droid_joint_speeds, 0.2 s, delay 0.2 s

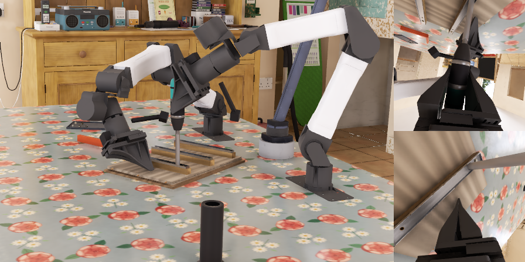R joints 34 62 42 65 53 28, 412 82 28, -20 58 -79, -11 79 61, 0. L joints 28 -22 126 21 76 -9, 351 108 176, 59 -58 -56, 70 71 -1, 34. Camera 938 1542 473, -40 -89 -22, -92 40 2

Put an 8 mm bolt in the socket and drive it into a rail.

[0.00, 0.00, 0.00, 0.00, 0.00, 0.00, 1.00, 0.00, 0.00, 0.00, 0.00, 0.00, 0.00, 0.68]
